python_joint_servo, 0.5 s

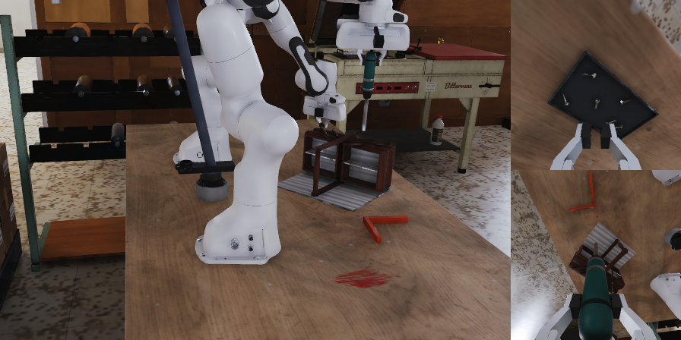R joints 18 -24 10 126 4 78 -49, 434 -150 451, 0 0 -100, -97 26 0, 30. L joints -50 35 24 119 -27 31 -147, 586 601 55, 0 1 -100, 63 -78 -1, 10. Camera -231 -1581 674, 22 91 -34, 98 -22 3
right.servo_j([0.312, -0.421, 0.167, 2.193, 0.071, 1.365, -0.862])
right.gripper.move(0.030)
left.servo_j([-0.869, 0.604, 0.418, 2.080, -0.475, 0.540, -2.569])
left.gripper.move(0.010)

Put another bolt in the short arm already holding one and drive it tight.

right.servo_j([0.312, -0.422, 0.166, 2.192, 0.072, 1.366, -0.863])
right.gripper.move(0.000)
left.servo_j([-0.895, 0.650, 0.433, 2.067, -0.524, 0.525, -2.716])
